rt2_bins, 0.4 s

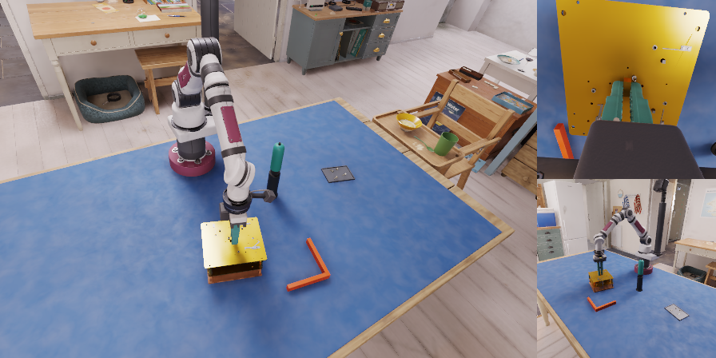R 441 -49 100, 0 -1 -100, -95 32 0, 8. Camera 864 -286 812, -57 43 -70, 51 85 11

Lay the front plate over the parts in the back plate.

0 128 128 126 128 128 129 254
